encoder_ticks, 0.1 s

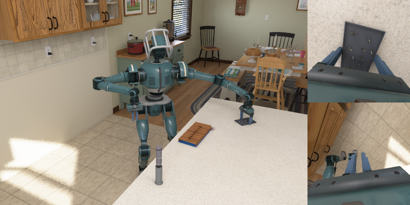R joints 93 60 -97 117 -91 86 50, 401 -248 132, 0 0 -100, 12 -99 0, 17. L joints 49 73 -59 49 -93 77 -107, 389 668 14, -1 0 -100, -99 -17 1, 96. Torso joints 342. Base. Camera 2104 -469 985, -90 19 -39, 21 98 0
3107,2735,945,3385,1015,3021,2619,17,2611,2879,1371,2609,991,2919,831,96,342,0,0,2048

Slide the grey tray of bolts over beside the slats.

3106,2737,945,3386,1014,3020,2618,17,2577,2939,1368,2747,1006,2902,948,80,343,0,0,2048
